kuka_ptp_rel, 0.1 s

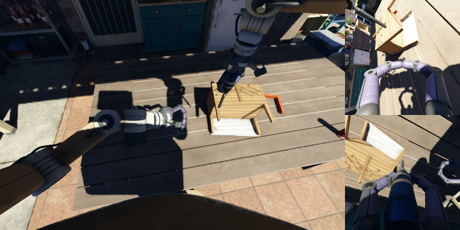R joints 115 12 -124 73 -68 31 31, 477 -200 311, 1 1 -100, -50 87 0, 23, tips 0 -21 145, 0 19 146. L joints 30 14 -50 97 -37 -35 81, 420 -56 191, 41 -72 -56, -75 9 -65, 0, tips 0 7 130, 0 -6 130. Torso joints 592. Base. Head 0 55. Camera 90 0 690, 57 0 -82, 0 -100 0

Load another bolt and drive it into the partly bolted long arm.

R: GRIP(7.6)
L: PTP_REL {A1 -3.09, A2 -2.96, A3 2.43, A4 -0.71, A5 2.23, A6 0.27, A7 5.51}
